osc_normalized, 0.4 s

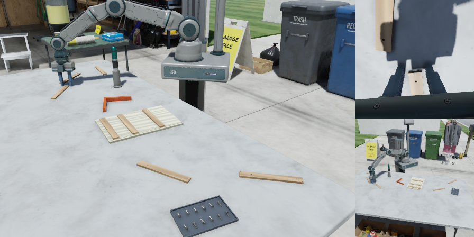R 217 -657 17, 0 0 -100, -16 99 0, 36. Base. Camera 1607 222 556, -88 -16 -44, -18 98 0

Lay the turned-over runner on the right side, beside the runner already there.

[0.318, 0.037, 0.098, 0.000, 0.000, 0.000, 0.27, 0.000, 0.000, 0.000]
